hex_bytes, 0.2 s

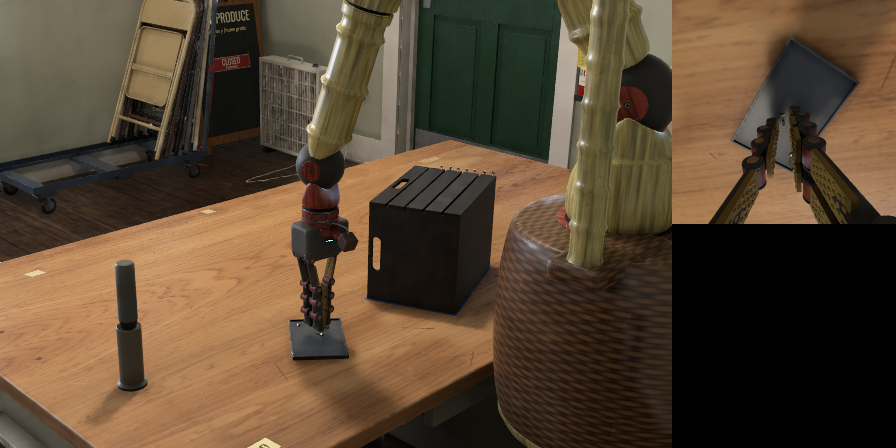R -20 736 1548, 0 100 -1, -78 0 -63, 12. Base. Camera 778, 0 34 94, 100 -1 0

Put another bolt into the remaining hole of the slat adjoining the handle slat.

7FD7FF8468058077A2E8E800800800
